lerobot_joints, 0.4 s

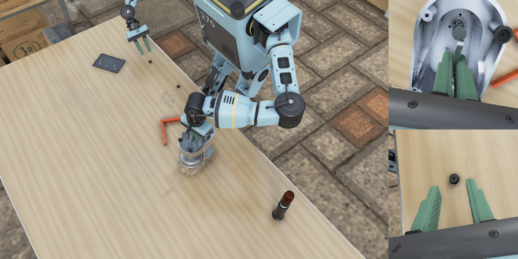R joints 40 85 -70 110 -55 41 -101, 273 -344 53, 0 67 -74, 100 -1 0, 34. L joints 94 60 -88 111 82 -84 66, 435 309 180, 0 0 -100, 25 -97 0, 5. Torso joints 480. Base. Camera 878 887 1327, -33 -44 -83, -80 60 0
{"right_j1.pos": 40.1, "right_j2.pos": 85.2, "right_j3.pos": -69.6, "right_j4.pos": 109.6, "right_j5.pos": -54.8, "right_j6.pos": 40.9, "right_j7.pos": -101.0, "right_grip.pos": 31, "left_j1.pos": 94.4, "left_j2.pos": 60.5, "left_j3.pos": -88.3, "left_j4.pos": 111.1, "left_j5.pos": 81.7, "left_j6.pos": -84.3, "left_j7.pos": 65.6, "left_grip.pos": 4, "t1.pos": 480.4, "forward.pos": 0.0, "left.pos": 0.0, "turn_left.pos": 0.0}

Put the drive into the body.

{"right_j1.pos": 40.1, "right_j2.pos": 85.2, "right_j3.pos": -69.6, "right_j4.pos": 109.6, "right_j5.pos": -54.8, "right_j6.pos": 40.9, "right_j7.pos": -101.0, "right_grip.pos": 31, "left_j1.pos": 94.2, "left_j2.pos": 60.3, "left_j3.pos": -88.4, "left_j4.pos": 110.8, "left_j5.pos": 81.6, "left_j6.pos": -84.2, "left_j7.pos": 65.5, "left_grip.pos": 0, "t1.pos": 480.4, "forward.pos": 0.0, "left.pos": 0.1, "turn_left.pos": 0.0}
